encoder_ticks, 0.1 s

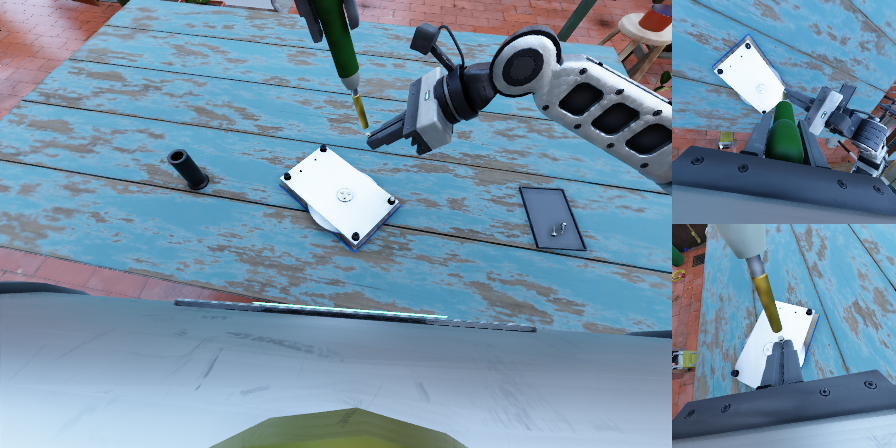R joints 57 46 -64 112 87 -58 154, 424 -42 914, 11 69 -72, 99 -15 0, 3. L joints 102 28 -81 91 114 -88 -114, 436 31 1080, -7 -34 -94, 2 -94 34, 34. Torso joints 382. Base. Head 4 64. Camera 102 4 1234, 44 3 -90, 7 -100 0
2698,2567,1320,3323,3041,1384,3805,3,3214,2368,1130,3078,3340,1044,756,34,382,0,0,2048,2094,2777

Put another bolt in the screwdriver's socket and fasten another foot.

2713,2570,1303,3332,3035,1398,3831,0,3215,2368,1131,3078,3342,1042,756,0,382,0,0,2048,2094,2777
